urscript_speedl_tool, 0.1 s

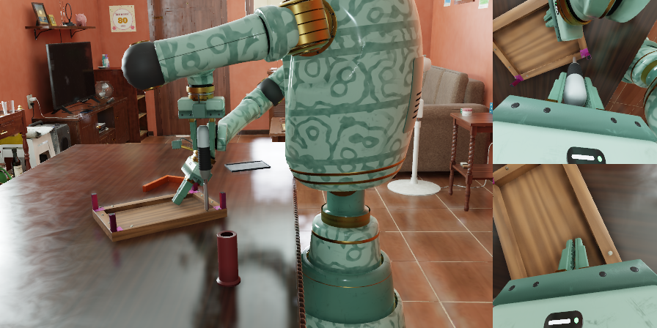R -207 457 1355, -55 81 -19, -31 1 95, 4. L -117 280 1261, 0 100 2, 100 0 -7, 32. Base. Camera 483, -1 26 97, 100 3 0

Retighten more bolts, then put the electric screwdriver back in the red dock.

speedl(in_tool([0.000, 0.000, 0.000, 0.00, 0.00, 0.00]), a=5) # right
rq_move(239) # right
speedl(in_tool([0.000, -0.001, 0.021, 0.00, 0.00, 0.00]), a=5) # left
rq_move(203) # left
set_base([0.000, 0.000, 0.00])
